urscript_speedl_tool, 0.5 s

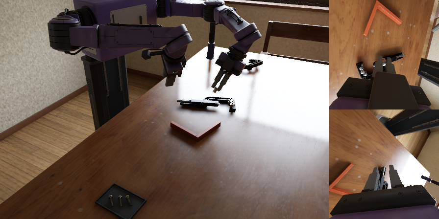R 8 439 917, -12 86 49, -22 -50 84, 30. L 193 482 936, -44 89 -11, -80 -34 51, 13. Camera 600, -1 53 85, 100 1 0

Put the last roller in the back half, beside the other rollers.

speedl(in_tool([0.000, 0.000, 0.000, 0.00, 0.00, 0.00]), a=5) # right
rq_move(175) # right
speedl(in_tool([-0.051, -0.079, 0.039, 0.45, -0.47, 0.14]), a=5) # left
rq_move(255) # left
